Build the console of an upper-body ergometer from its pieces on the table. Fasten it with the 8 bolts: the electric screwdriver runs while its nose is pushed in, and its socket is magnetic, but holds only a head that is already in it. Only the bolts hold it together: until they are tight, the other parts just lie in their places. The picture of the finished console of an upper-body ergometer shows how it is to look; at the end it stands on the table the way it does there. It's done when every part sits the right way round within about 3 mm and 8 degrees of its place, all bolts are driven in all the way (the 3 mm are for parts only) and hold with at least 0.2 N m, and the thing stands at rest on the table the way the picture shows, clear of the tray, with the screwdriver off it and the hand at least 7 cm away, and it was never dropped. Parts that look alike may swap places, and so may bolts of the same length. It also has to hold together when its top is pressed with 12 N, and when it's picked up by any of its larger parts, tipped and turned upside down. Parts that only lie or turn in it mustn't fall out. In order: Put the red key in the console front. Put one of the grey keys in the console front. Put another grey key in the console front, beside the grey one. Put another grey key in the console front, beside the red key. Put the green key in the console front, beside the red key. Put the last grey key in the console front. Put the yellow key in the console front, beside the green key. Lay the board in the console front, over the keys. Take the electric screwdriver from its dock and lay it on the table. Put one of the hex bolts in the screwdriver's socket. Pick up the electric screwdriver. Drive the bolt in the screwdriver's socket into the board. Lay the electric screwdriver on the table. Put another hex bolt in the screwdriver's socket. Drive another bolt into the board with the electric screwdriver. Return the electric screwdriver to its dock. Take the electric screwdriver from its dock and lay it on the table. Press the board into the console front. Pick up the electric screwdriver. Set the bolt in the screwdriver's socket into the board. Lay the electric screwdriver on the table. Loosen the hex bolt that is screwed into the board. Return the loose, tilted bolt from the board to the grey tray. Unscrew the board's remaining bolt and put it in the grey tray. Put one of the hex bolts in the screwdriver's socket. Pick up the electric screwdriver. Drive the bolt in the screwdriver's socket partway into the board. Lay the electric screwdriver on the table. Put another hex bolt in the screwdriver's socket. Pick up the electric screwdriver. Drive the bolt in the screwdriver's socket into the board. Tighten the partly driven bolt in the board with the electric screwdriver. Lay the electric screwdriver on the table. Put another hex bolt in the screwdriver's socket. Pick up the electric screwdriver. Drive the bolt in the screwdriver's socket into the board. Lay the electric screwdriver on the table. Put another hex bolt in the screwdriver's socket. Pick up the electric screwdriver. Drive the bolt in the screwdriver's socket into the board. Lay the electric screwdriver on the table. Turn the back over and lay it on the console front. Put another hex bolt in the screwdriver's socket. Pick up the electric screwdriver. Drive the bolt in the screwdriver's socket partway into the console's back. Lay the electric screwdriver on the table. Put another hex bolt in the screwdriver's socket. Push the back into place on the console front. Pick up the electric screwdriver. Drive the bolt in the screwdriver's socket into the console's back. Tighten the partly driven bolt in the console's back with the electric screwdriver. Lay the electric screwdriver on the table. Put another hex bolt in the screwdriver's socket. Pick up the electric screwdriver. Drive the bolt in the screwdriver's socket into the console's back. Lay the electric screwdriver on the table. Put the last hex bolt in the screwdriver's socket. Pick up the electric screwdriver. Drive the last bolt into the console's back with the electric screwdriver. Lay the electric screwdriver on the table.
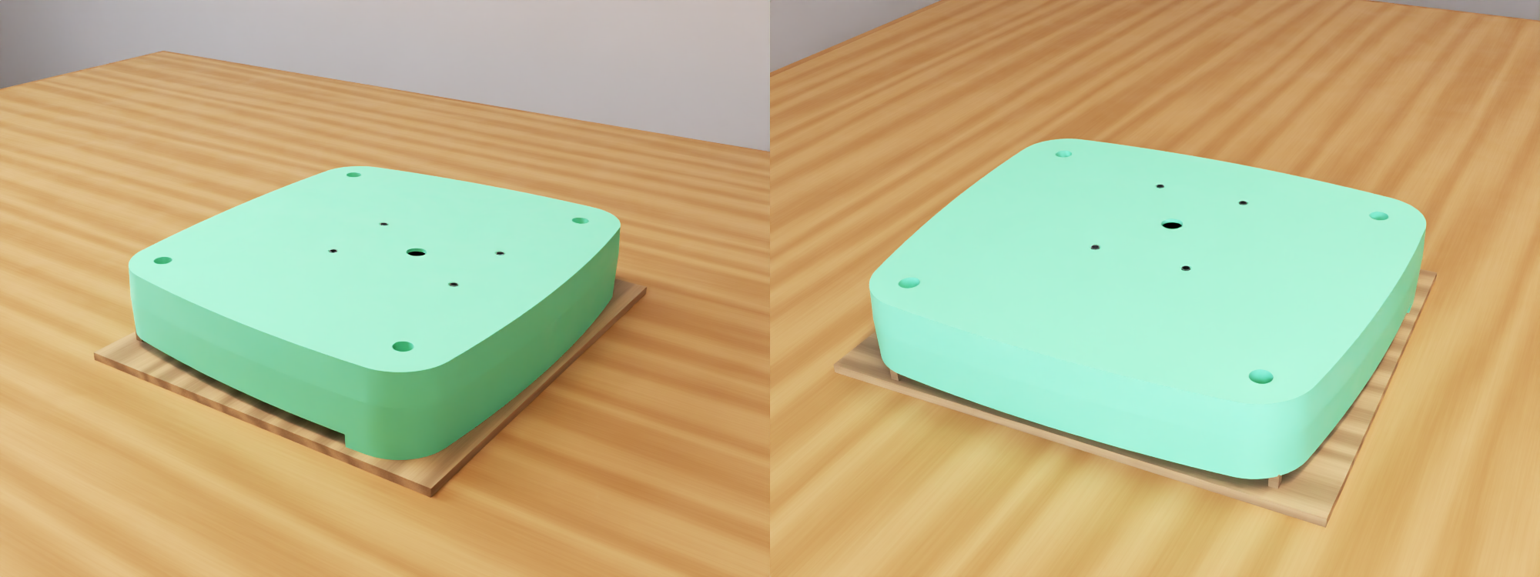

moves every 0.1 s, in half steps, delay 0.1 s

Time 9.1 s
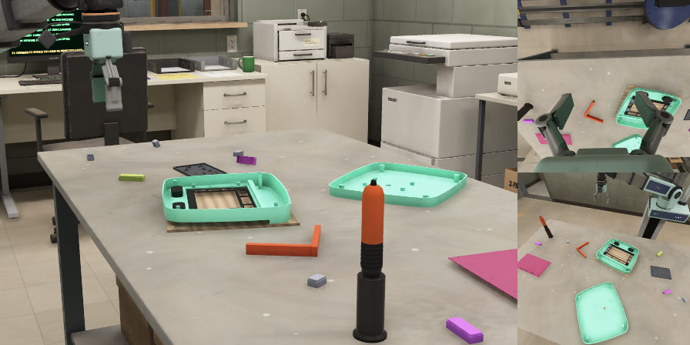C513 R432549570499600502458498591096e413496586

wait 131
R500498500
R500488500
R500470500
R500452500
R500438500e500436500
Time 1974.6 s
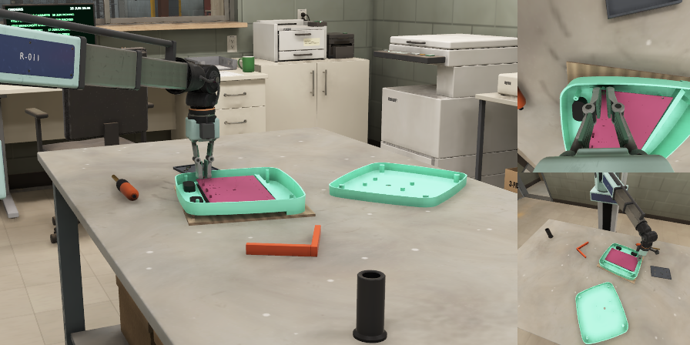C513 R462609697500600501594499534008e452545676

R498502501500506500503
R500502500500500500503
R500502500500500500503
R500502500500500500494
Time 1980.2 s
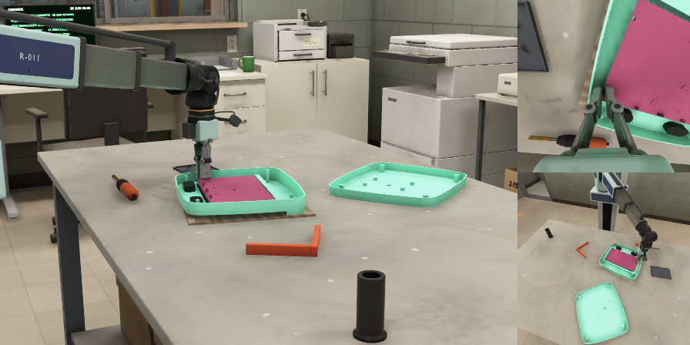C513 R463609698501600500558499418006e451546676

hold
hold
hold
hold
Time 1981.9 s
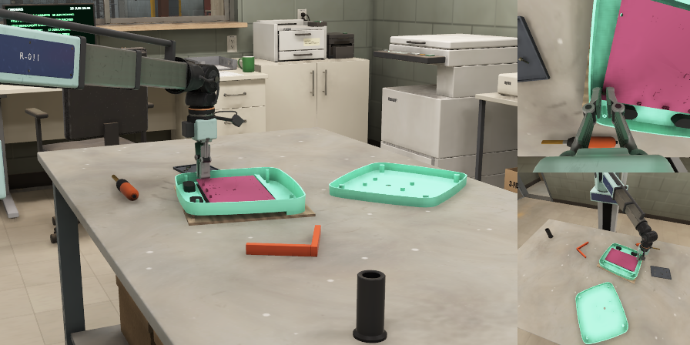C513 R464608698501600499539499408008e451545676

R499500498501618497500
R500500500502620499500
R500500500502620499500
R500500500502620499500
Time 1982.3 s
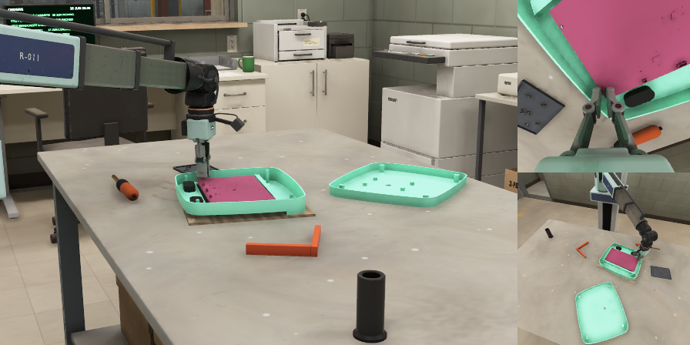C513 R464608697501600498470499405008e451545676

R500500500500620500500
R500500500502620499500
R500500500502620499500
R500500500502620499500
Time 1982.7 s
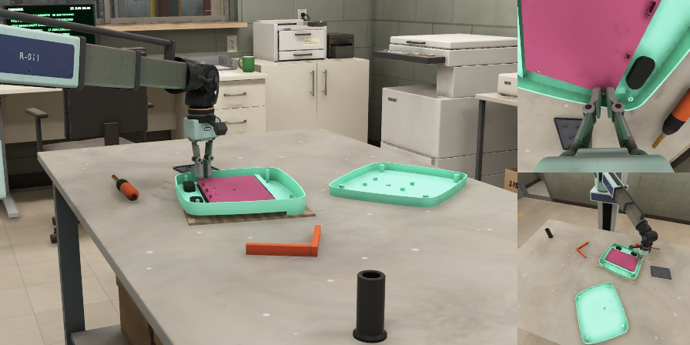C513 R465608696499600498414499448008e451545676

R500500500502620499500
R500500500502620499500
R500500500502620499500
R500500500502620499500
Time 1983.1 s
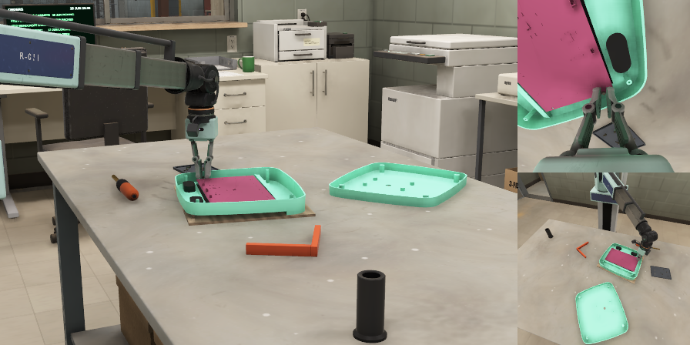C513 R464608695499600499402499517008e451545676

R500500500502620499500
R500500500502620499500
R500500500502620499500
R500500500502620499500
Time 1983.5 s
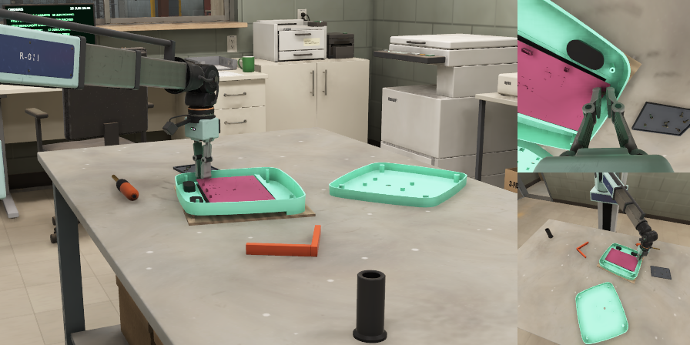C513 R463608695499600500437499578008e451545676

R500500500502620499500
R500500500502620499500
R500500500502620499500
R500500500502620499500
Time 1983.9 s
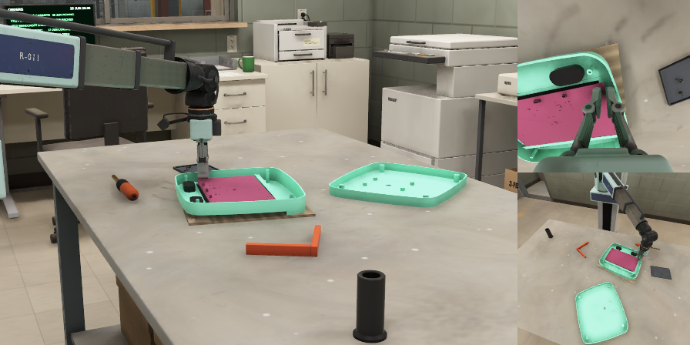C513 R462608695499600501504499600008e451545676

R500500500502620499500
R500500500502620499500
R500500500502620499500
R500500500502610499500
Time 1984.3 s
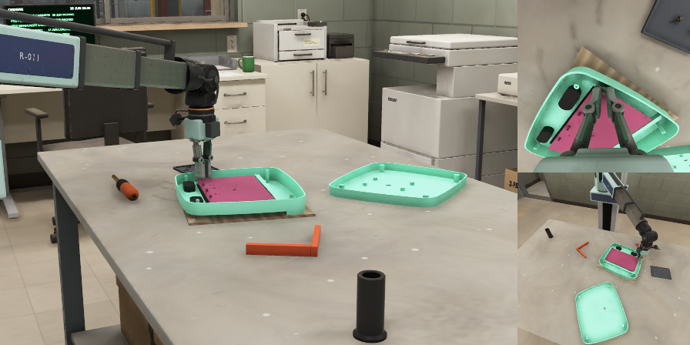C513 R462608696500600502569499572008e451545676

R500502500502576499500
R500504500
R500504500500512500500
R500502500500502500503
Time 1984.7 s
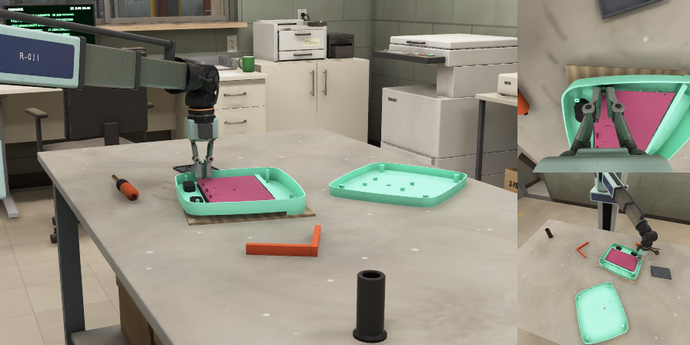C513 R462609697501600501595498530008e451545676

R500500500500500500503
R500500500500500500503
R500500500500500500496
hold
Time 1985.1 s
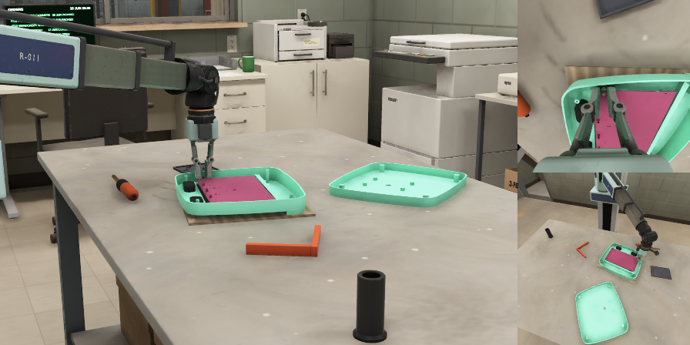C513 R462609697501600501596499529011e451546676

hold
hold
hold
hold
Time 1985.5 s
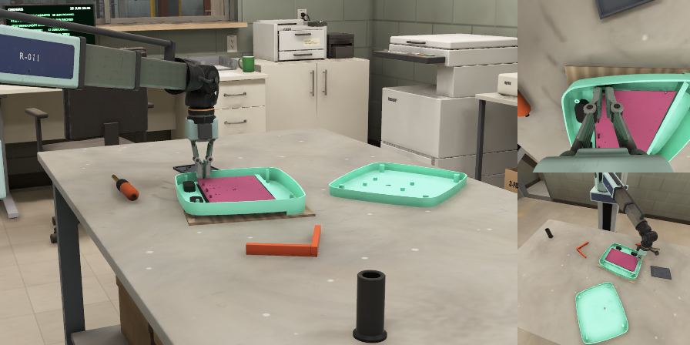C513 R462609697501600501596498529005e451545676

hold
hold
hold
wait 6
R500502500500482500500
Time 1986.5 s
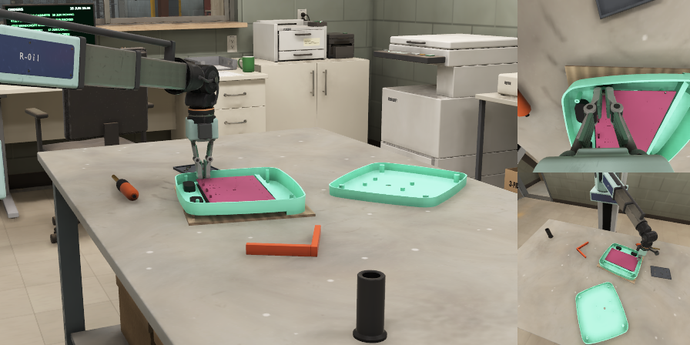C513 R462609697501600501596498529005e451545676

R500502500498444501500
R500502500498408501500
R500502500498388501500
R500502500498382501500
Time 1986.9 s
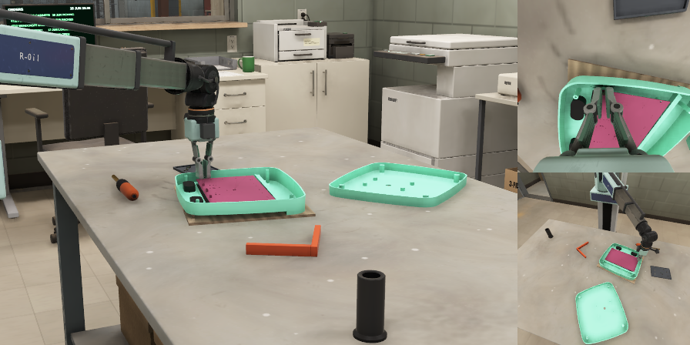C513 R462609697501600502585499553005e451545676

R500502500498380501500
R500502500498380501500
R500502500498380501500
R500502500498380501500
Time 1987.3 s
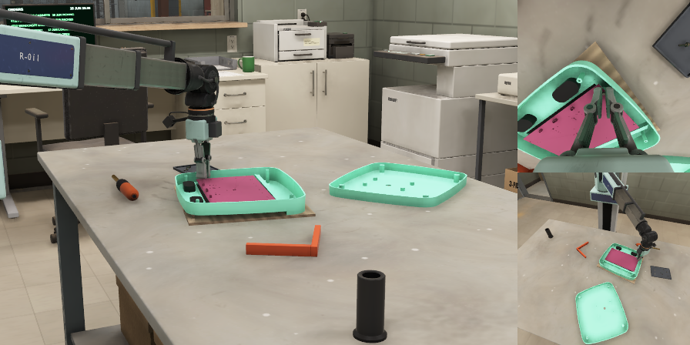C513 R462609696500600502530498595005e451545676

R500502500498378501500
R500502500496378501500
R500502500496380501500
R500502500496380501500
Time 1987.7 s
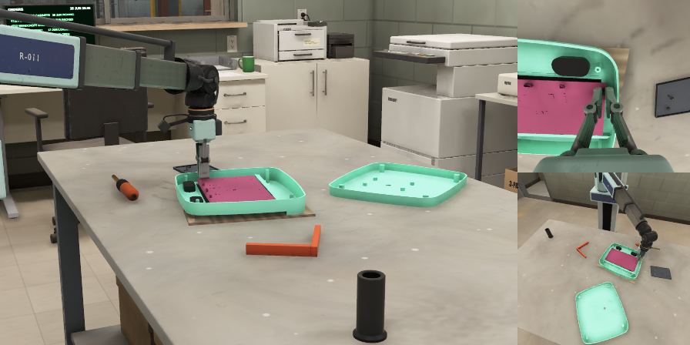C513 R463609695499600501460498591005e451545676

R500502500498380501500
R500502500498380501500
R500502500498380501500
R500502500498380501500
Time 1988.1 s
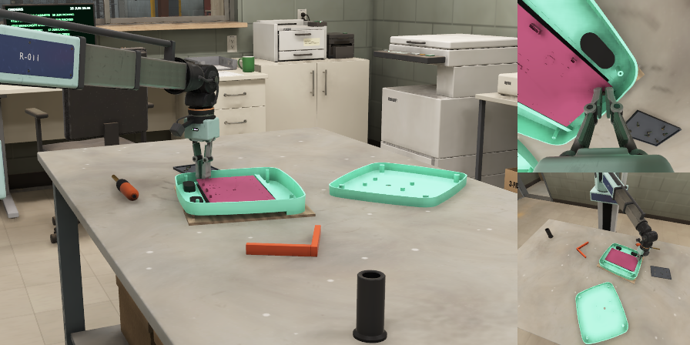C513 R464609695499600500410499543005e451545676

R500502500498378501500
R499502498496380501500
R499502498496380501500
R499502498496380501500
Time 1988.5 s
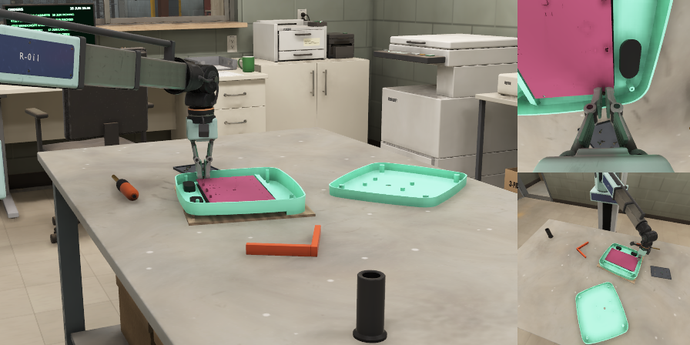C513 R465609696499600499404499472005e451545676

R500502500498380501500
R500502500498380501500
R500502500498380501500
R500502500498380501500
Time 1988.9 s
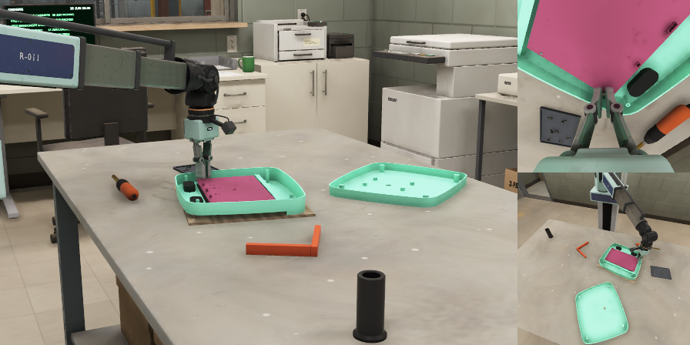C513 R465609697500600498446499416005e451545676

R500502500498380501500
R500502500498380501500
R500502500498380501500
R500502500498398501500
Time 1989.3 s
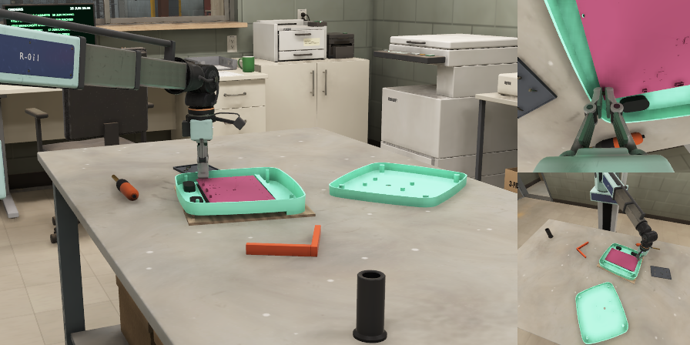C513 R464609698501600499514499401005e451545676

R498502501498436501500
R498502501500470500500
hold
hold
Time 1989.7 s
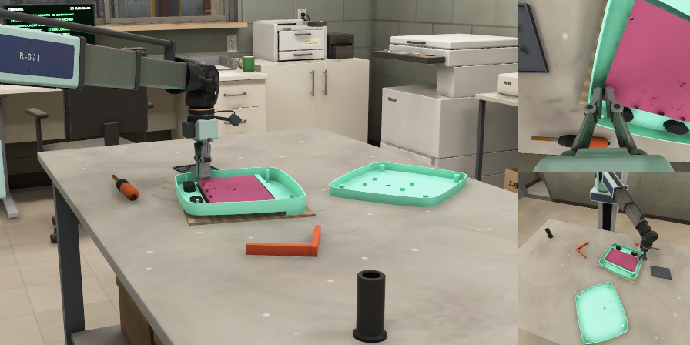C513 R463609698502600499557498418005e451545676

hold
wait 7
R500502500500502500503
hold
hold
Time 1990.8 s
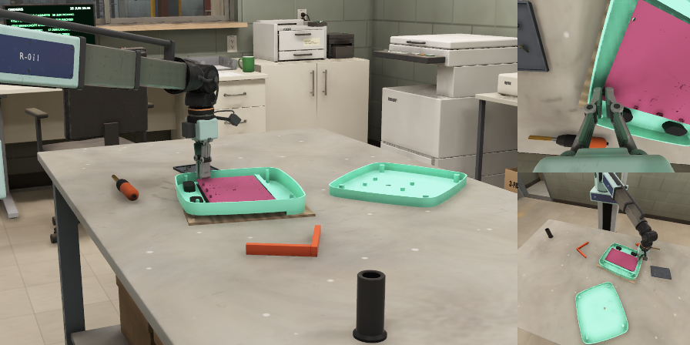C513 R463609698502600500558499418005e451545676

hold
R500500500
hold
R500496500
R500496500500528500500
R500496500500568500500
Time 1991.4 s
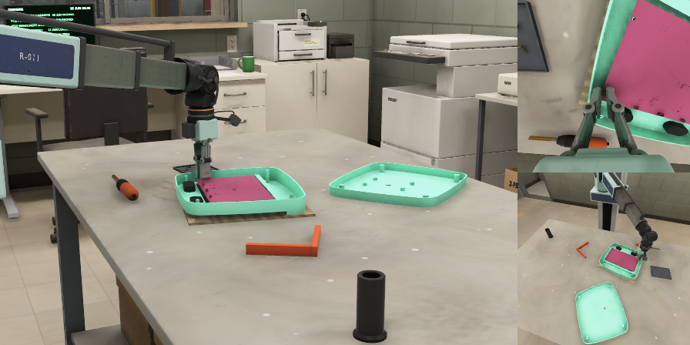C513 R463609698502600500557499418008e451545676

R500500500500600500500
R500500500502614499500
R500500500502618499500
R500500500502620499500
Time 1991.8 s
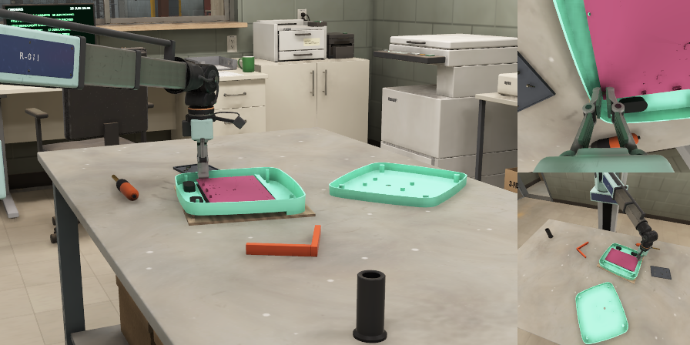C513 R464608698501600499512498401008e451545676

R500500500502620499500
R500500500502620499500
R500500500502620499500
R500502500502620499500
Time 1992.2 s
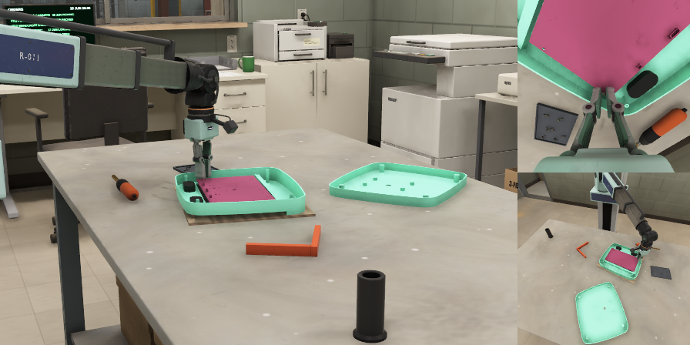C513 R465608697500600498437499423008e451545676

R500502500502620499500
R500500500502620499500
R500500500502620499500
R500500500502620499500
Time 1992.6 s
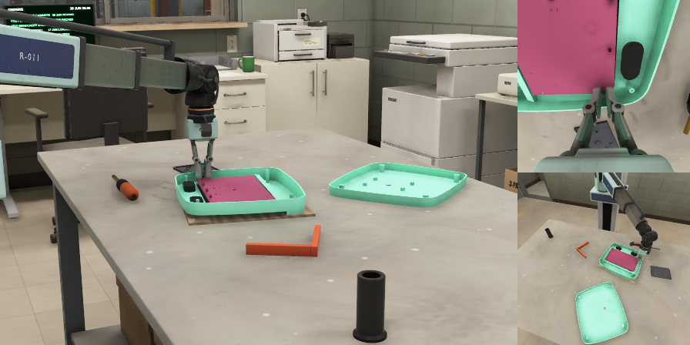C513 R464609696499600499403499475008e451545676

R500500500500620500500
R502500499500620500500
R503498501502620499500
R501498502502620499500
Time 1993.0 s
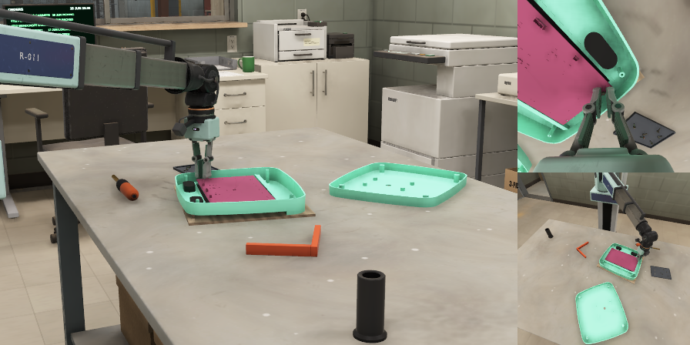C513 R464608695498600499410499545008e451545676

R500500500502620499500
R498500501502620499500
R500500500502620499500
R500500500502620499500
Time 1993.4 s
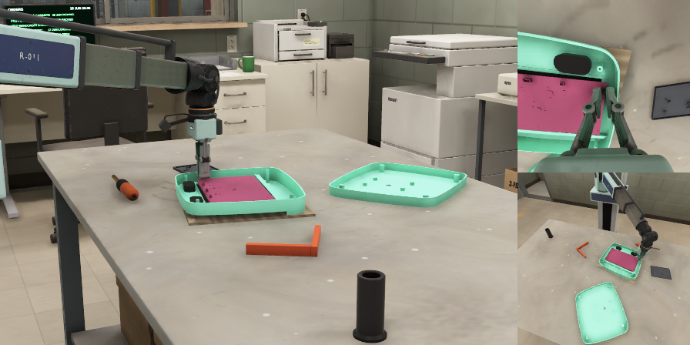C513 R463608695498600501470499596008e451545676

R500500500502620499500
R500500500502620499500
R500500500502620499500
R500500500502620499500
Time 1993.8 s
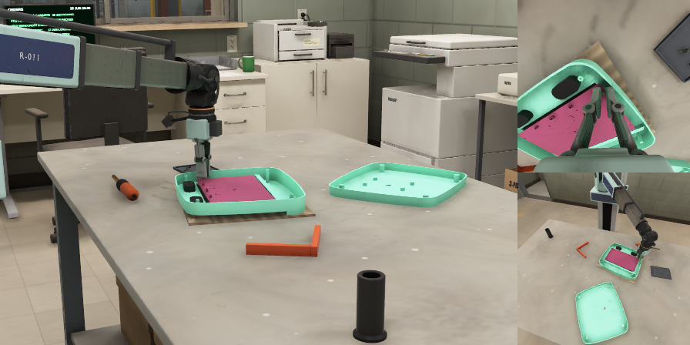C513 R462608696499600502532499595008e451545676

R499500498502620499500
R499500498502618499500
R500502500500590500500
R500502500500552500500
